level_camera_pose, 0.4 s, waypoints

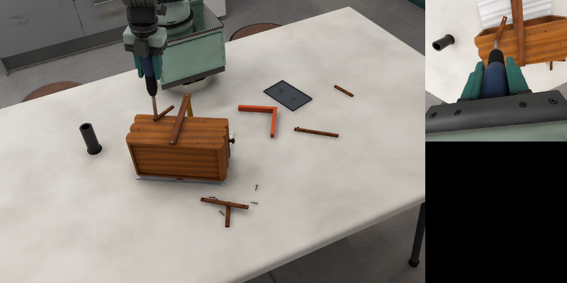R -209 600 870, -8 100 2, 98 8 -18, 34. Camera 920, -5 70 71, 100 8 0
R448650468492600502598508482034

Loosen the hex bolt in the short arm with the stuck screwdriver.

R447650467491600501598509482000
